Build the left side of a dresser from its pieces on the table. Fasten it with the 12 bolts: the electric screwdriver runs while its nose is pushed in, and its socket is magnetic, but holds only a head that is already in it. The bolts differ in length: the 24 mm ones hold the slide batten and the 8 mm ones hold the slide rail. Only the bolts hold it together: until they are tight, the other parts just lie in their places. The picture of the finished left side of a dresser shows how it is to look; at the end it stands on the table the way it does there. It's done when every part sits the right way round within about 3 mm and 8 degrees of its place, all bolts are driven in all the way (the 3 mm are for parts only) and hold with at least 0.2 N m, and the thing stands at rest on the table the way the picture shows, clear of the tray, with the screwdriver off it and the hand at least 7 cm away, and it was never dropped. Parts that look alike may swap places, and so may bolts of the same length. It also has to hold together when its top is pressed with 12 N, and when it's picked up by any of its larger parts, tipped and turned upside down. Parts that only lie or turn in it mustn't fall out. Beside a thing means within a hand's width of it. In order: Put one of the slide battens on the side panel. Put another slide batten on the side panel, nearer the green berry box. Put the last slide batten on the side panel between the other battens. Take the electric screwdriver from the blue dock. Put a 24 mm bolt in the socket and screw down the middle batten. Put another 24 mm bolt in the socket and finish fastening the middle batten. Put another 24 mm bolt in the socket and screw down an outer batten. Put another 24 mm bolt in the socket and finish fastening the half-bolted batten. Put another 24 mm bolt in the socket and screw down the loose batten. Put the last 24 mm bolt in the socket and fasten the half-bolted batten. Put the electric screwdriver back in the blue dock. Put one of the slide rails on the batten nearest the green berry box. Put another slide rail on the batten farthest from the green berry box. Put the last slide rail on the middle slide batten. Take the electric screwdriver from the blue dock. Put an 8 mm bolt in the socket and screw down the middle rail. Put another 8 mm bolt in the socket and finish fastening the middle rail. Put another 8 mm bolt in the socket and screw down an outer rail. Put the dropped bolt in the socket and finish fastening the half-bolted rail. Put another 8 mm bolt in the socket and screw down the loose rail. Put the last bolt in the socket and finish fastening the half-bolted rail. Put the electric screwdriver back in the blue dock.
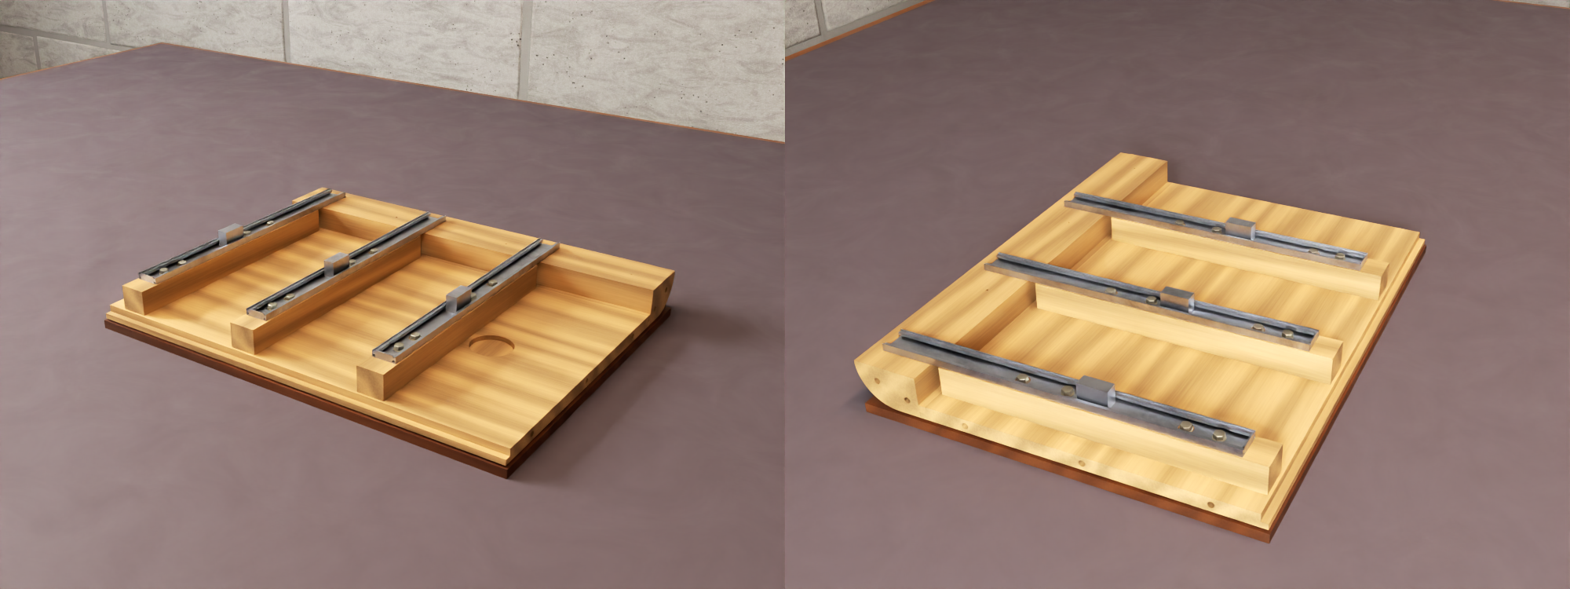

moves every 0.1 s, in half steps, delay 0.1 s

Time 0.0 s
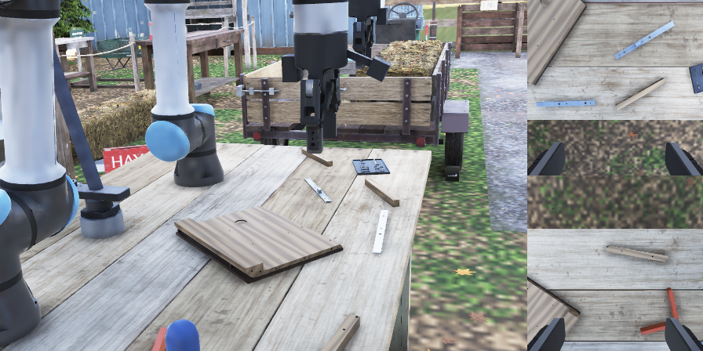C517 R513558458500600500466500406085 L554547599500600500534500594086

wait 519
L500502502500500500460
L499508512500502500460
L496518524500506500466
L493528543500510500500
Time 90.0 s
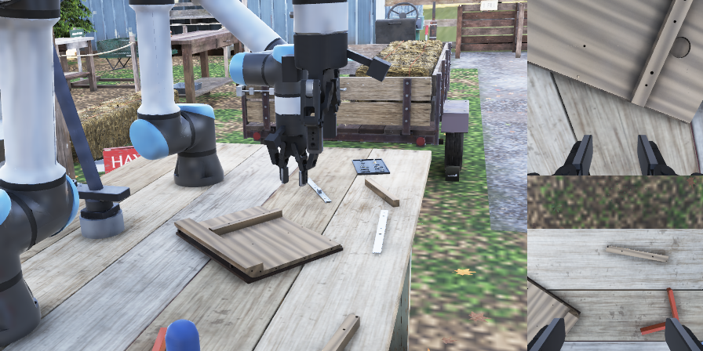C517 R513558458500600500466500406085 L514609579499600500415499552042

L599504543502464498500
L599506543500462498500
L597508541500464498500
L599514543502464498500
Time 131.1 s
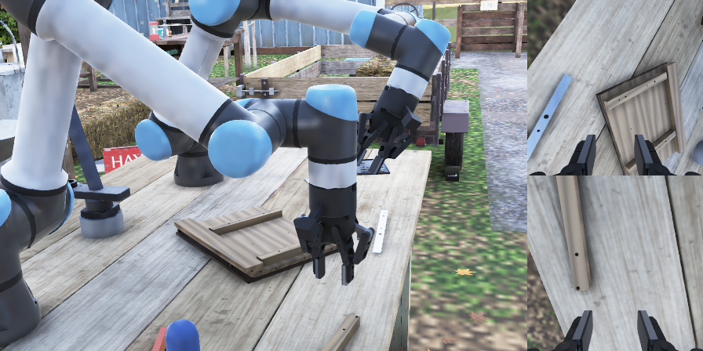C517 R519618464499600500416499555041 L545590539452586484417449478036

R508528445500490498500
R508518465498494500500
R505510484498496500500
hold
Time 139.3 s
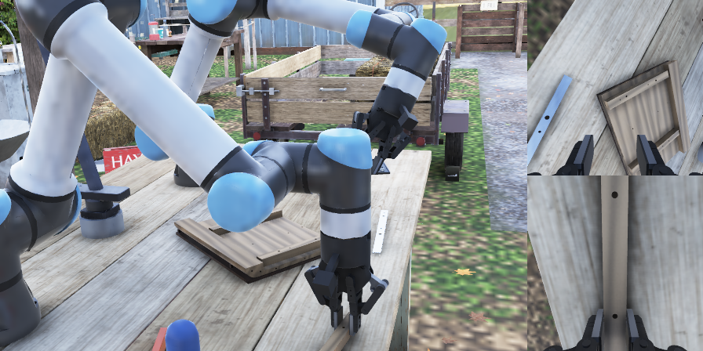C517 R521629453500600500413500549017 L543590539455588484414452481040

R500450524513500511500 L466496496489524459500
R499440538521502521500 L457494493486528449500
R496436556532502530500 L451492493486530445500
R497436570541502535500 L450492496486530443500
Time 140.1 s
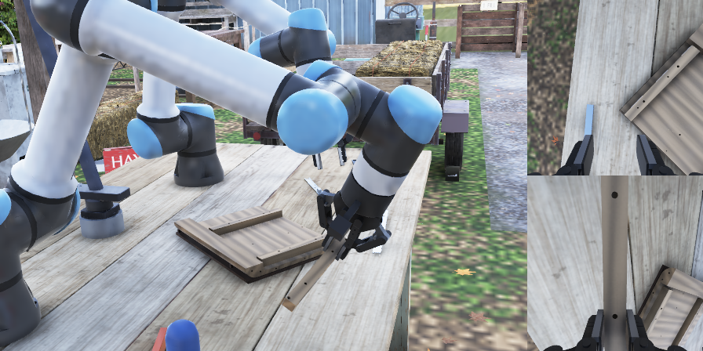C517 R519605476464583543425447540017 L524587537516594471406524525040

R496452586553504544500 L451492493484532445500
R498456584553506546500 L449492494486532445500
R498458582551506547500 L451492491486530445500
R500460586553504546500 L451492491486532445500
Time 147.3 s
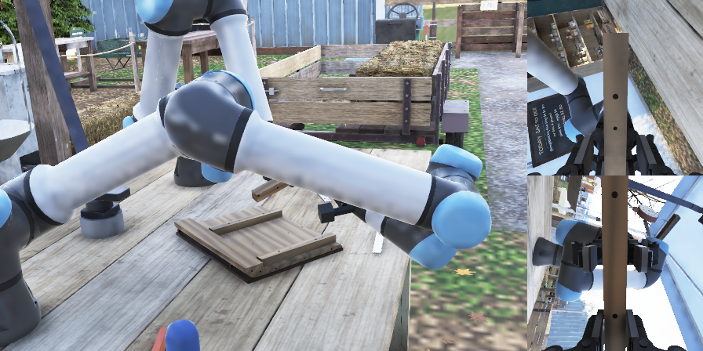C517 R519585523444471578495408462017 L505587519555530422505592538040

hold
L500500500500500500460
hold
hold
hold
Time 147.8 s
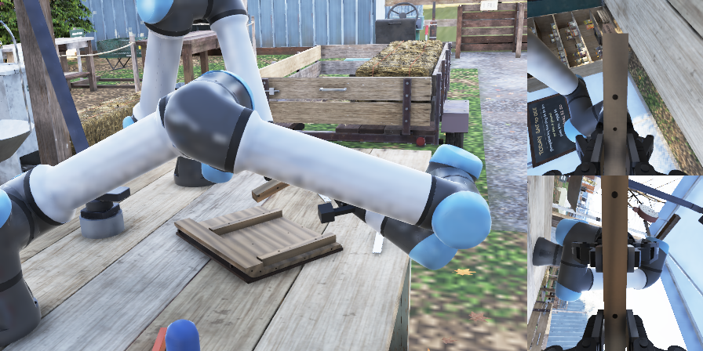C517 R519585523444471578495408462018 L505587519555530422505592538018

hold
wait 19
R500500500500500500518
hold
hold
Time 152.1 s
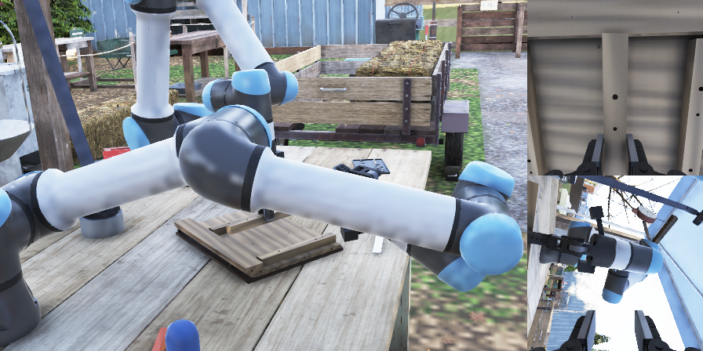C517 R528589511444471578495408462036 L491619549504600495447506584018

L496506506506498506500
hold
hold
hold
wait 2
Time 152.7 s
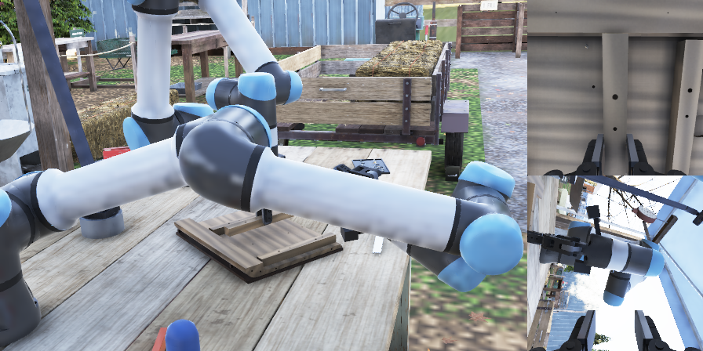C517 R528589511444471578495408462036 L491620550500600500445500584018

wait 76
L502500498
L504502496
L507506491500500502500
L513508483
L515510479
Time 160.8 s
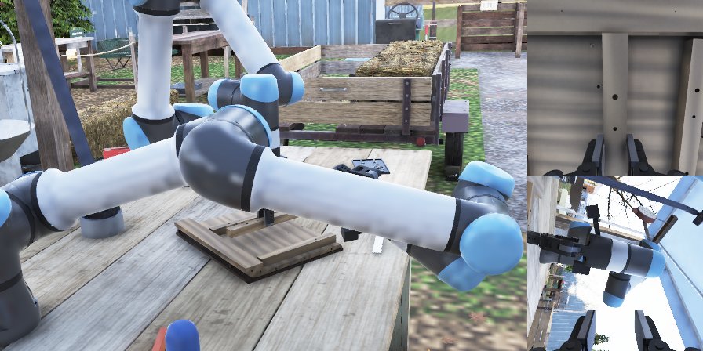C517 R528589511444471578495408462036 L492622548499600500445499584018

L511514481498500500500
L505518488
L502518494
L500516500
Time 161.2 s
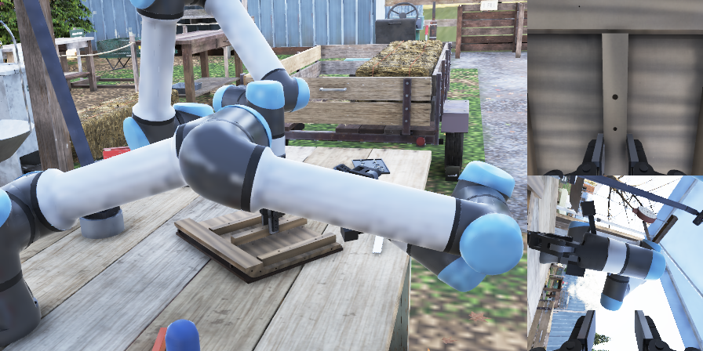C517 R528589511444471578495408462036 L494625545499600500445500584018

L500510500
L500506500
L500504500
L500504500
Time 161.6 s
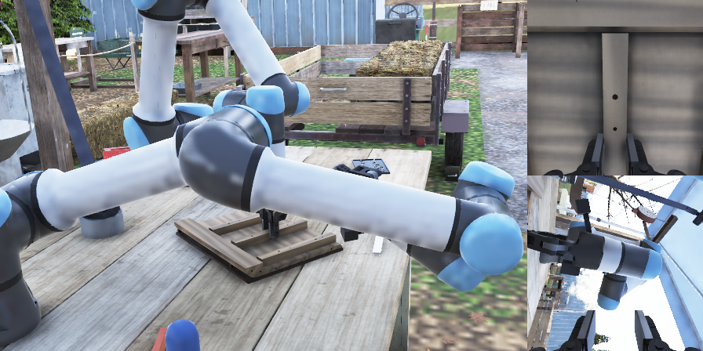C517 R528589511444471578495408462036 L494627545499600499445500584018

L500506500
L500506500
hold
hold
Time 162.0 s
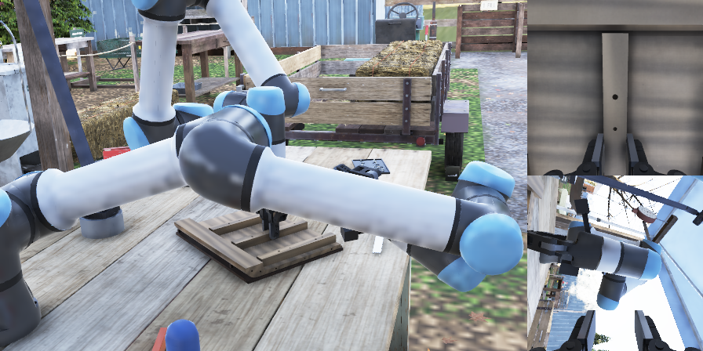C517 R528589511444471578495408462036 L494627545499600499446500584018

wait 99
R500500500500500500524 L500504500500500500515
R498500494498498498500
R493498484497496492500
R484492465495490484500 L500496500
R472486446490484477500 L500486500
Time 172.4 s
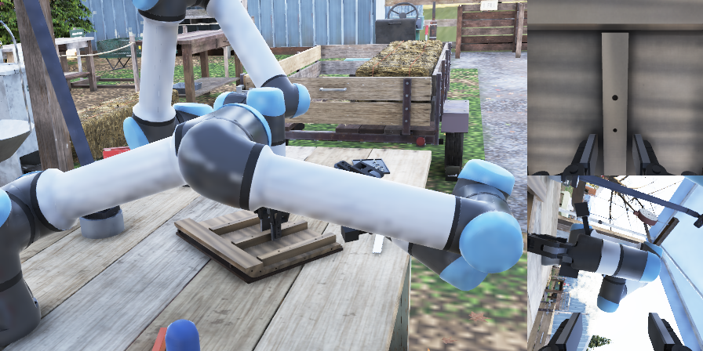C517 R527589510442473577493407463060 L494628545499600499446500584033

R463482426488480467500 L502474506
R456478415485476459500 L509464517500502500500
R451478407483474457500 L520464535500504500500
R451480407481472457500 L530470552500508500475
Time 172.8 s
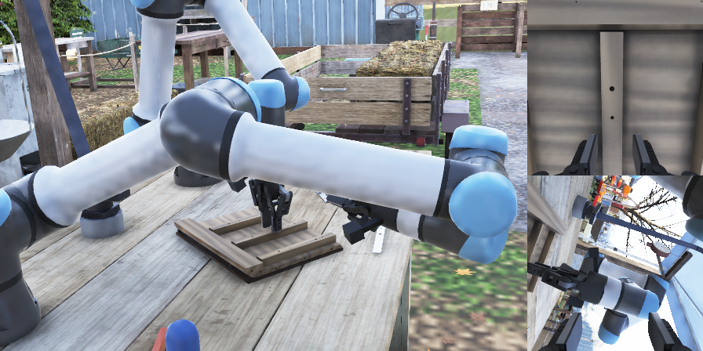C517 R519585494428494569477408468060 L495622547499600499446500584033

R451482405481472455500 L541474571500510500500
R451482407481472455500 L548482585502512500500
R451482405481470455500 L555488592502514500500
R454482409483470455500 L557490594502514500500
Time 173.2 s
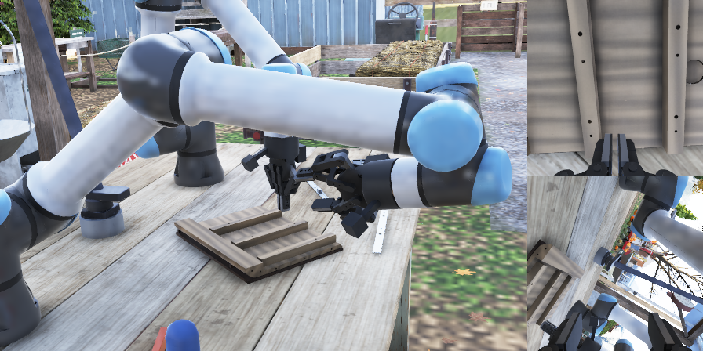C517 R508581474420526554455415474060 L503617561499600499452501588006

R453482407483470455500 L557490594502514500500
R453482405481472455500 L552492591502514500500
R453480405481472455500 L552492589502514500500
R453478405481472455500 L554492590502514500500
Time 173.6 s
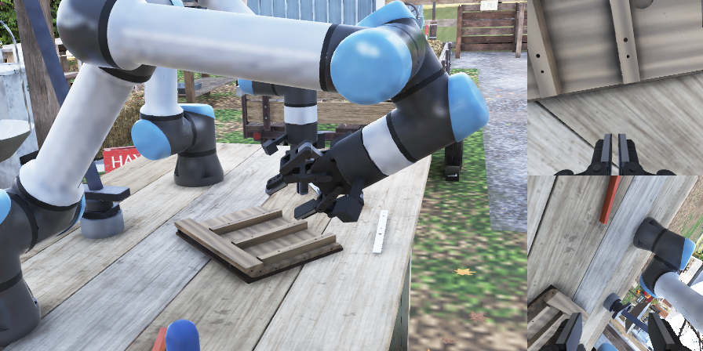C517 R498578454424556533435429472060 L516615581499600499462501593006

R453478405481472455500 L555494592502514500500
R453476407481470455500 L553498595502514498500
R455476405481470455500 L553502595502512498500
R455476403481472455500 L555502594502512498500
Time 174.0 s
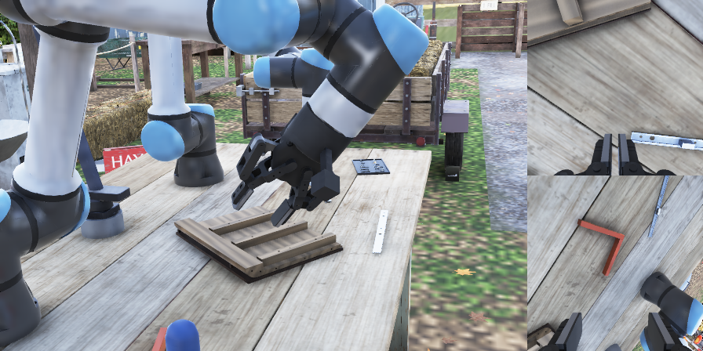C517 R487574434442581511422448466060 L527614601499600498472501596006

R455478405481472455500 L557504596504514500500
R455478407481472455500 L557506596504514500500
R457476405481472455500 L557508598502514500500
R459476405481472455500 L557508598502514498500
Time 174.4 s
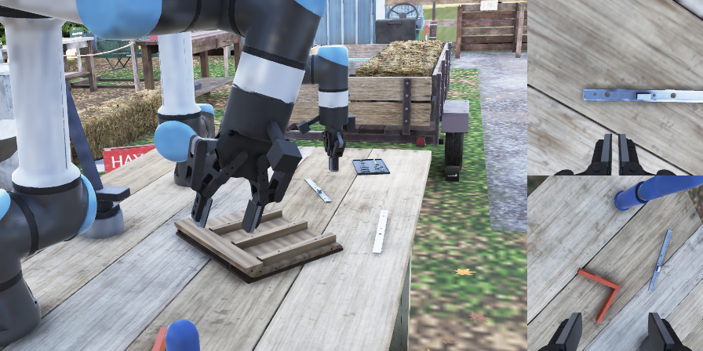C517 R478569413470595491416470455060 L540615622499600499482501598006

R459476407481472457500 L557508596502514498500
R458478409481474457500 L555508594502514500500
R464484414481476459500 L555510594502514500500
R470494420484478465500 L557512596502514498500
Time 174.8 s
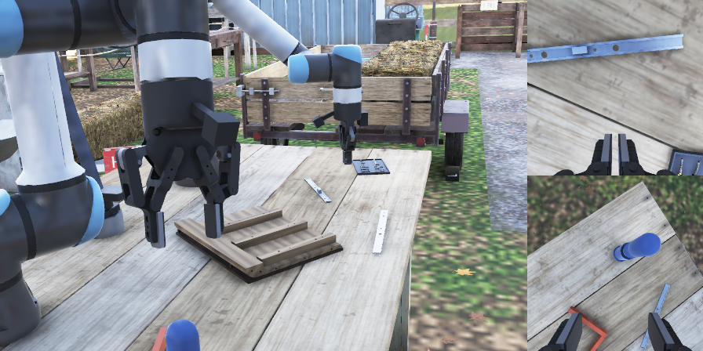C517 R467564390509596475421492440060 L553616645499600499494501600006

R481508435488482475500 L555514594502512498500
R493520452491490483500 L551514593502512500500
R500522472495494490500 L548512585502512500500
R503520486498498496500 L545510575502512498500
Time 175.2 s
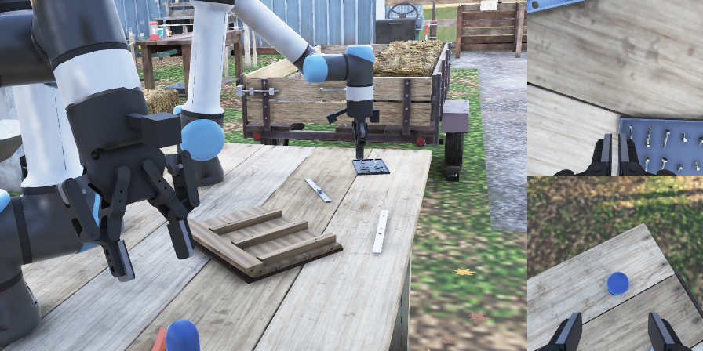C517 R464566378528591470427499432060 L565619666499600499504501600006

R504514494 L536508558502510498500
L525506538
L516504521502502500500
R500500500
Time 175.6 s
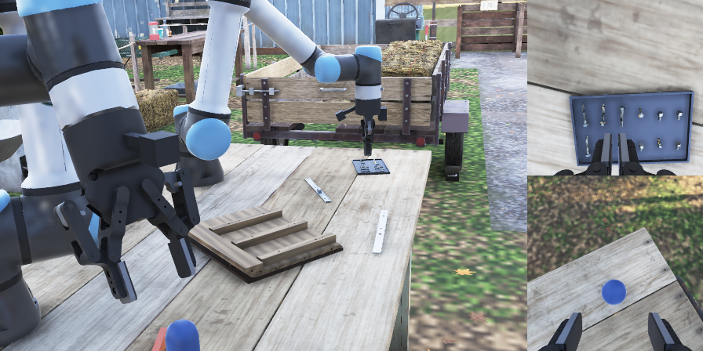C517 R464568377529591469427500431060 L572621677499600499510501600006

L500500502
hold
R500500500
hold
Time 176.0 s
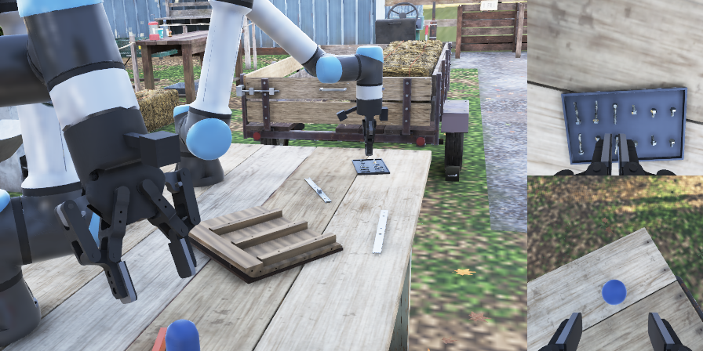C517 R465568377529591469427500431060 L572621677499600500510500599006

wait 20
R500504500
R504516498
R508530493
R513542487
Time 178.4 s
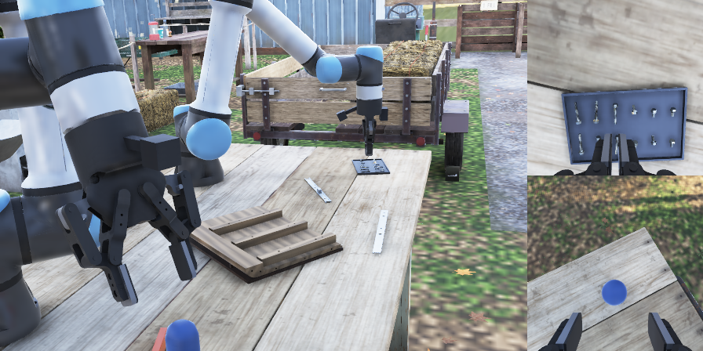C517 R465570376529591469427500431060 L572621677499600500510500600006

R517550483
R517550483
R517546485
R515538487
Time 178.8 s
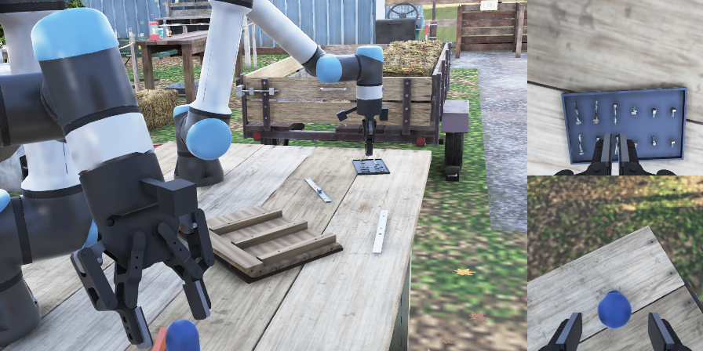C517 R468581373528591469427500431060 L572621677499600500510500600006

R511530491
R506518496
R502510498
hold
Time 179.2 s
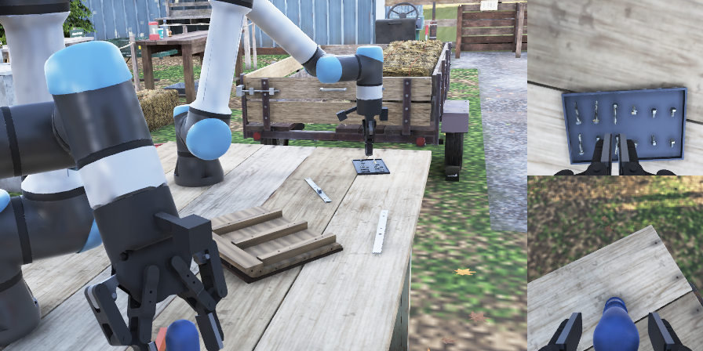C517 R470586371528591469427500431060 L572621677499600500510500600006

R500502500
R500500500500500500460
R500500500500500500460
R500500500500500500460
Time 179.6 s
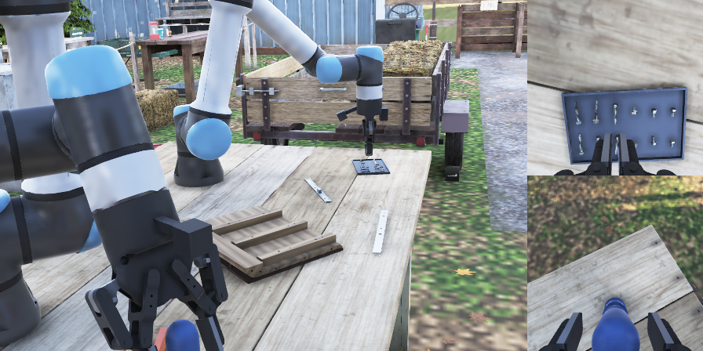C517 R470587371529591469427500431049 L572621677499600500510500600006

R500502500500500500490
R500502500500500500490
R500502500500500500490
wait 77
L500502500
L496510502
L492522503
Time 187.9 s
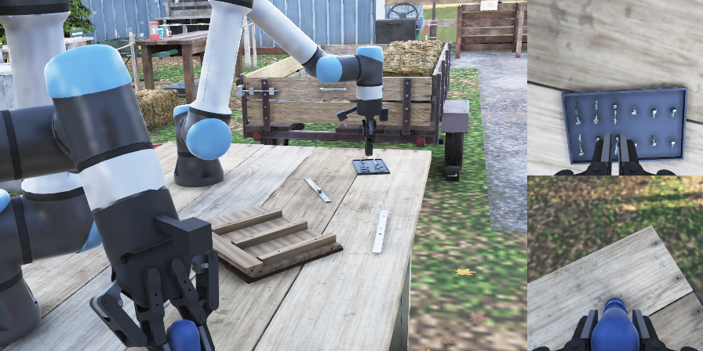C517 R470586371529591469427500431032 L572621677499600500510500599006

L490532501
L490534501
L492526501
L496516500
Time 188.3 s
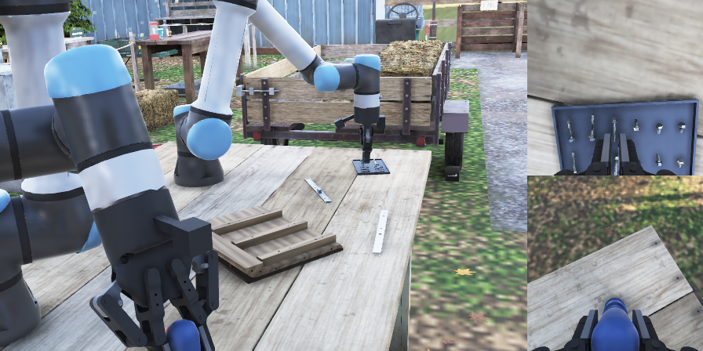C517 R470586371529591469427500431032 L570628678499600499510501600006

L500508500
L500506500
L500506500
L500506500
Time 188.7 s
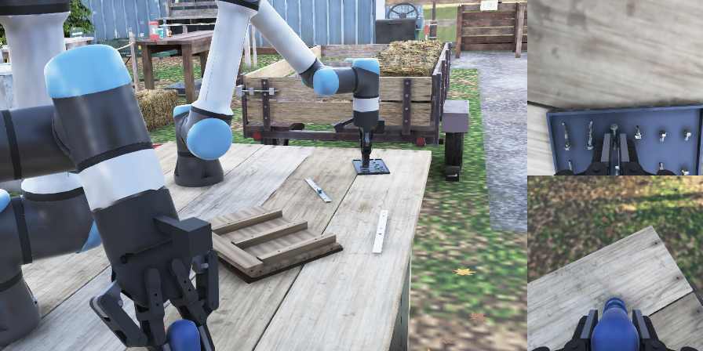C517 R470586371529591469427500431032 L570630678499600500510500600006

L500506500
L498504500
L494502500500498498500
L492500501500494498500
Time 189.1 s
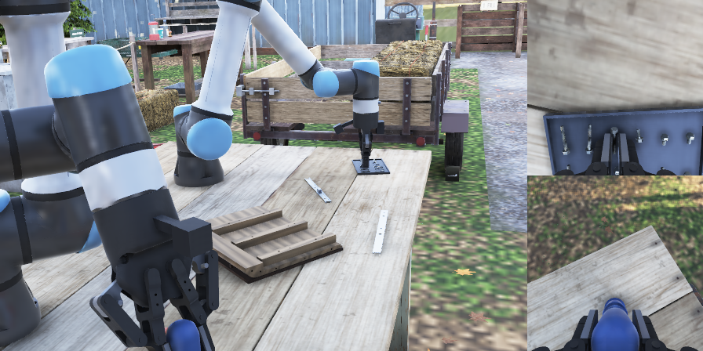C517 R470586371529591469427500431032 L570631678499600500510500600006

L488500501500492500500
L488500501500494500500
L488502501500496500500
L492504501
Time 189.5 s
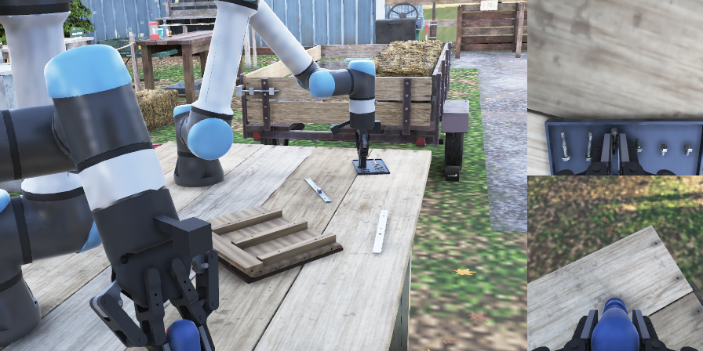C517 R470586371529591469427500431032 L567631678500600499505501600006

L494504500
L496502502
hold
hold
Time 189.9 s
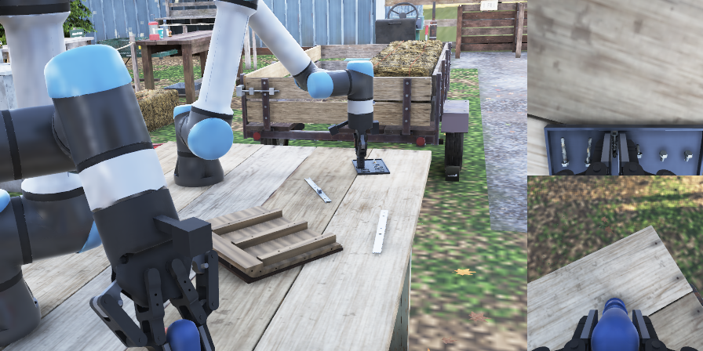C517 R470586371529591469427500431032 L566631678500600499505501600006

L498502500500500502495
hold
hold
hold
hold
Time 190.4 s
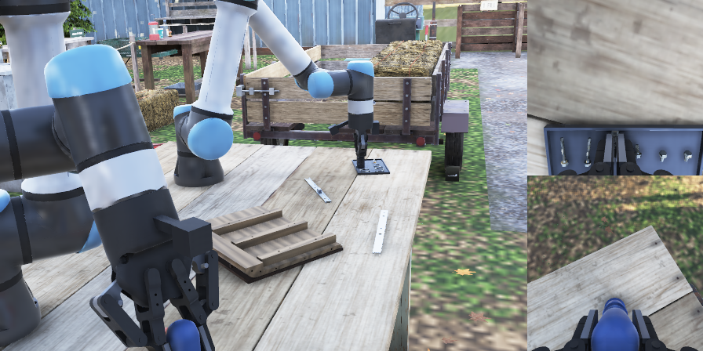C517 R470586371529591469427500431032 L566631678500600500505500600002

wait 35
R500500500
R500492500 L498498498
R498480500 L498490496
R498462500 L495478492498496504500
R498448502 L489466485495488508500
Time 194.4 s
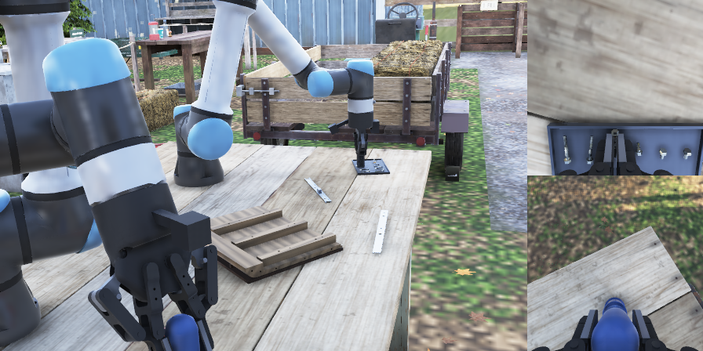C517 R470584371529591469427500431032 L566630678499600499504501600002

R500436500 L480456471491476513500
R500428500 L469452456485466519500
R500420502 L460454439482456527500
R502416506500498498500 L451462429478448532500
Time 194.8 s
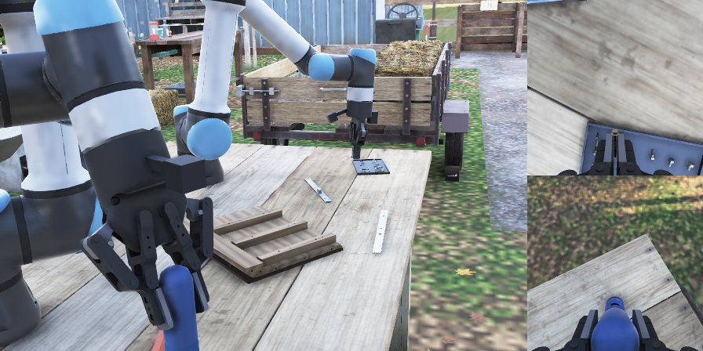C517 R470570371529591469427500431032 L561621670490599491483507598002

R505426520502496498500 L447466426476444534500
R509446539502492496500 L447472428474444534500
R515468565504488494500 L449478427474444534500
R520488585505486492500 L449488427474444534500
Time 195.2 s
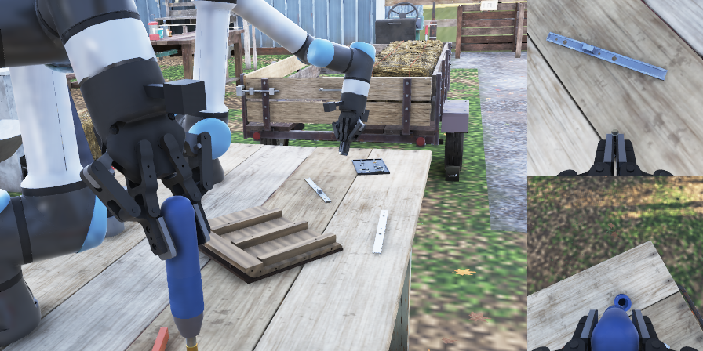C517 R472556380533590472431503427032 L548613652474590465438513578002

R523500597505484492500 L447496424476444534500
R523504601507482489500 L449500427476446532500
R521506603507480489500 L455504435478452528500
R521508601507482489500 L466506450483462521500
